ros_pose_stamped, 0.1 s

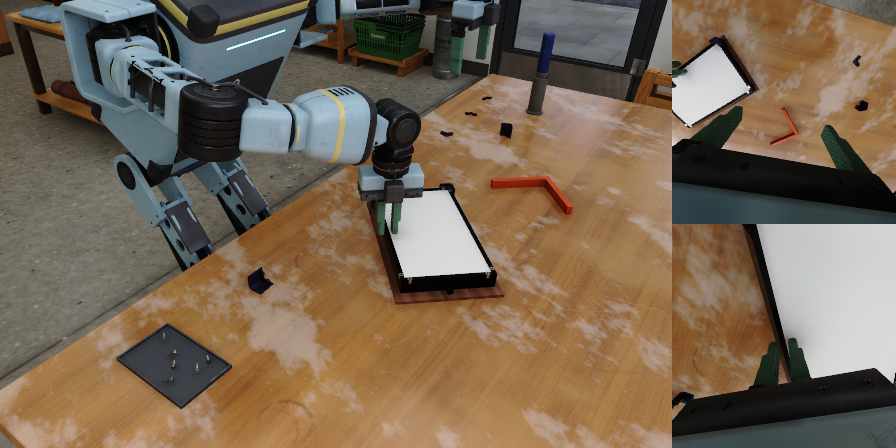R 541 -69 45, 0 0 -100, 74 68 0, 14. L 525 250 277, 0 -1 -100, 0 100 -1, 110. Base. Camera 1005 -856 645, -50 67 -55, 80 59 0
right_pose: {position: {x: 0.5414, y: -0.0687, z: 0.0452}, orientation: {x: -0.401, y: -0.916, z: 0.001, w: 0.001}}
right_gripper: {position: 0.0145}
left_pose: {position: {x: 0.5246, y: 0.2500, z: 0.2772}, orientation: {x: -0.001, y: 1.000, z: -0.003, w: 0.001}}
left_gripper: {position: 0.1100}
base: {forward: 0.0000, left: 0.0000, turn_left: 0.000}

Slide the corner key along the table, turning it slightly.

right_pose: {position: {x: 0.5411, y: -0.0689, z: 0.0442}, orientation: {x: -0.401, y: -0.916, z: 0.002, w: 0.002}}
right_gripper: {position: 0.0000}
left_pose: {position: {x: 0.5248, y: 0.2501, z: 0.2770}, orientation: {x: -0.001, y: 1.000, z: -0.003, w: 0.001}}
